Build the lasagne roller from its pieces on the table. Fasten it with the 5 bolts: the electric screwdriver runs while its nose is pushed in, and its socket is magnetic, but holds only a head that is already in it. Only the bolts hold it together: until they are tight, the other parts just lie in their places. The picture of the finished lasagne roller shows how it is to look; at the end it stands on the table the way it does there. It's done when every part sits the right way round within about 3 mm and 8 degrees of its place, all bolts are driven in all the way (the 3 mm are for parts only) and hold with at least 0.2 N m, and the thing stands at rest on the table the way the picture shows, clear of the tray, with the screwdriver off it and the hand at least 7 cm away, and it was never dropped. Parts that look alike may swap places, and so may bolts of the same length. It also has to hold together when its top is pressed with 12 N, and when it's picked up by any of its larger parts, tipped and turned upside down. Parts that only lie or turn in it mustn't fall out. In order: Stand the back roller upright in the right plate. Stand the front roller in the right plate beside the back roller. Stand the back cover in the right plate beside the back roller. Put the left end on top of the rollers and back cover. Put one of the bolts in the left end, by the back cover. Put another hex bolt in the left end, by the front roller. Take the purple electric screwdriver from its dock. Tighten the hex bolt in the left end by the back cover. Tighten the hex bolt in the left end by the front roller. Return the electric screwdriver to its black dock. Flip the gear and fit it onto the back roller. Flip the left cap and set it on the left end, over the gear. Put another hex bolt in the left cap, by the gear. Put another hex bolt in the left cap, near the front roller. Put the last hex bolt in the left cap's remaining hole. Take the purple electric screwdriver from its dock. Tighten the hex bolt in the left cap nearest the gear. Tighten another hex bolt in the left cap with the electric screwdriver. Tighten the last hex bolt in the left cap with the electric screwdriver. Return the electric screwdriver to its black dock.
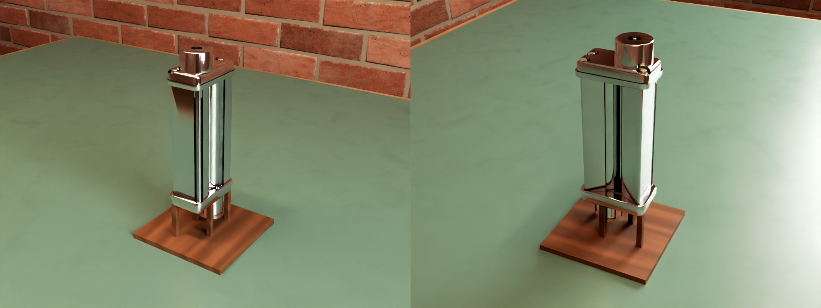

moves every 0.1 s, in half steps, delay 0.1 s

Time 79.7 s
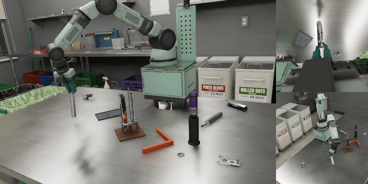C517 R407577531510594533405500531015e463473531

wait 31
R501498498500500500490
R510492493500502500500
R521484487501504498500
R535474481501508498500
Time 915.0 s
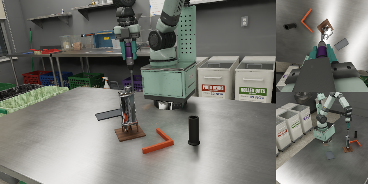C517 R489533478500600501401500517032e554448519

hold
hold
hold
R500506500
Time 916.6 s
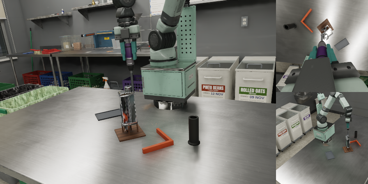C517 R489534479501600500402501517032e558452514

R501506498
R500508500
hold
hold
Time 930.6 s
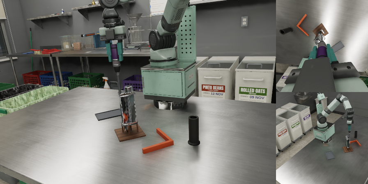C517 R475533474500600501401500517032e552463500

R498472505
R495480515
R494490519
R495500515
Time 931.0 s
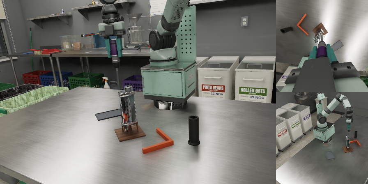C517 R475529476500600500401500517032e552461501

R497504512
hold
hold
R501498498500498500500
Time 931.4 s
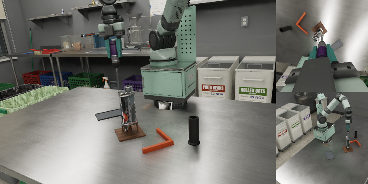C517 R474530478500600500401500517032e551461502

hold
R500498500
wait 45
R500500500
R500504500
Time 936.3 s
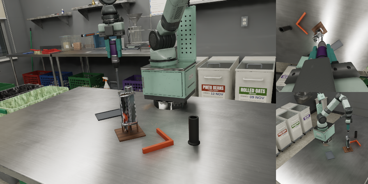C517 R474530478500600500401500516032e551460502

R500506500
R500508500
R500508500
R500508500
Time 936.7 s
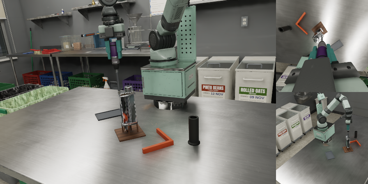C517 R474531478500600501401500516032e551461501

R500508500
hold
R500504500
R500504500
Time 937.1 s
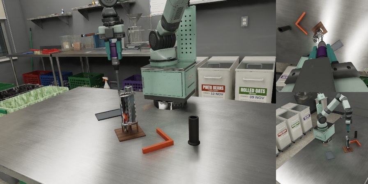C517 R474532478500600501401500516032e551461501

R500504500
R500506500
hold
hold
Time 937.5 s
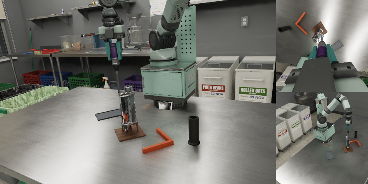C517 R474532478500600501401500516032e551461501

R500506500
hold
hold
hold
R500506500
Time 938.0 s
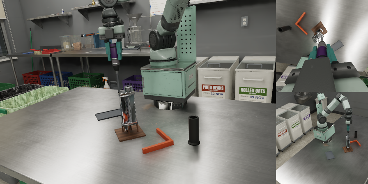C517 R474533478500600501401500516032e551461501

hold
R500506500
hold
hold
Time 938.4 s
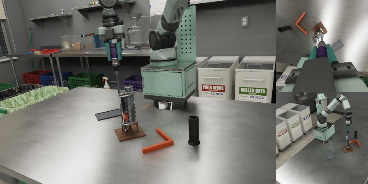C517 R474533478500600501401500516032e551461501

R500508500
hold
R500506500
hold
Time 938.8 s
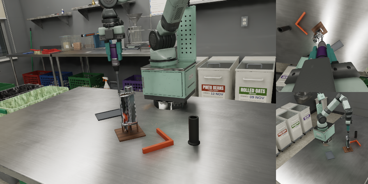C517 R474533478500600501401500516032e551461501

hold
hold
R500506500
hold
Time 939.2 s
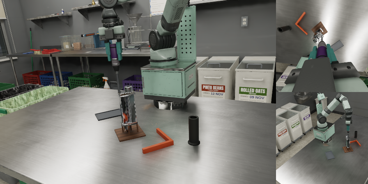C517 R474533478500600501401500516032e551461501

R500508500
hold
R500506500
hold
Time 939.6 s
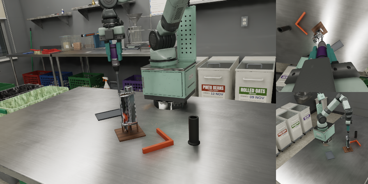C517 R474533478500600501401500516032e551462501

hold
R500506500
hold
hold
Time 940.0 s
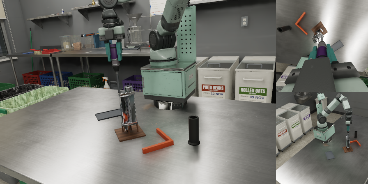C517 R474533478500600501401500516032e551462501

R500508500
hold
R500506500
hold
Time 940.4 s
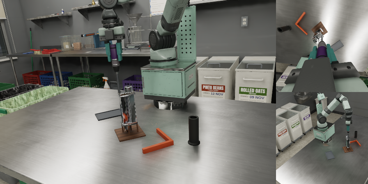C517 R474534478500600501401500516032e551462501

hold
hold
R500508500
hold
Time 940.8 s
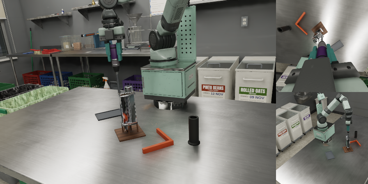C517 R474534478500600501401500516032e551462501

R500506500
hold
hold
hold
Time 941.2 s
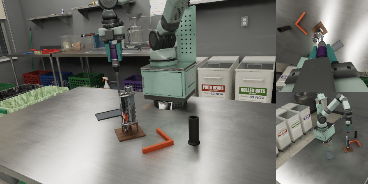C517 R474534478500600501401500516032e551462501

hold
hold
hold
R500506500
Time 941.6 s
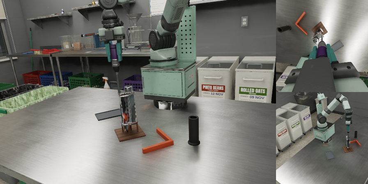C517 R474534478500600501401500515032e551462501

Re506510492
hold
hold
hold
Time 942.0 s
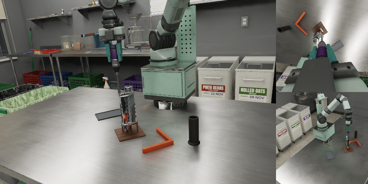C517 R474534478500600501401500516032e551463500

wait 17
R500500500
R500492500
R500482500
R500474500
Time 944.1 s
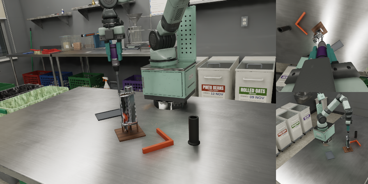C517 R474533478500600501401500516032e551463500

R500462500
R503458499
R511468494
R525486489
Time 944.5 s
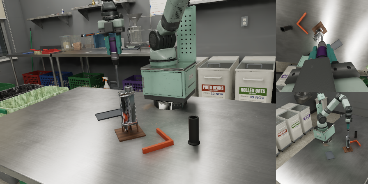C517 R474526478500600500401500517032e552460502

R545504483
R565516476
R582524469
R591528464
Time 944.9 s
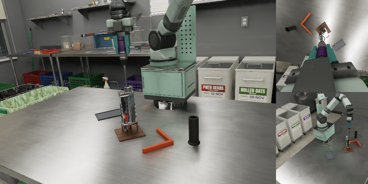C517 R485527474500600500401500516032e559461504

R594528461
R595530459
R597530458
R594528461
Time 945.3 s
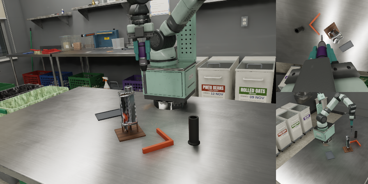C517 R505534465500600501401500516032e573466507

R594528461
R591528462
R594528461
R591526462
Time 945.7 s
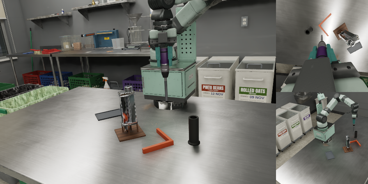C517 R525540457500600501401500516032e584473510

R584524463
R576524468
R558522478
R545524483
